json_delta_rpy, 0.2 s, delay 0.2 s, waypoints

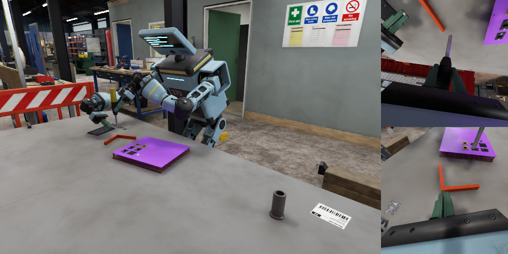R 594 -145 63, -28 76 -59, 84 49 22, 2. L 617 5 210, 69 -17 -70, 23 97 0, 30. Base. Camera 1184 1174 523, -66 -68 -32, -71 70 0

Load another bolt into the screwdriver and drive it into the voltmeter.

{"right": {"position": {"x": 20.6, "y": 63.8, "z": 10.0}, "rotation": {"roll": 12.4, "pitch": 18.1, "yaw": -15.0}, "grip": 0.00}, "left": {"position": {"x": -5.5, "y": -22.7, "z": -8.0}, "rotation": {"roll": -0.3, "pitch": -0.3, "yaw": 3.4}, "grip": 0.00}, "base": {"forward": 0.1, "left": -0.2, "turn_left": 0.0}}
